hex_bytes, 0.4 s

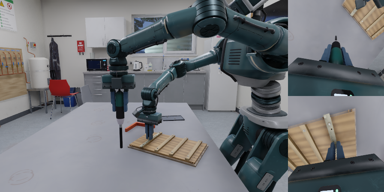R 23 364 848, 0 100 0, -85 0 53, 7. L -89 171 658, 0 100 -1, 100 0 -8, 30. Base. Camera 404, 0 19 98, 100 1 0

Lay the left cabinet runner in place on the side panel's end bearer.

7D68197F37FE802806FFF800800800800800800FFF801804802
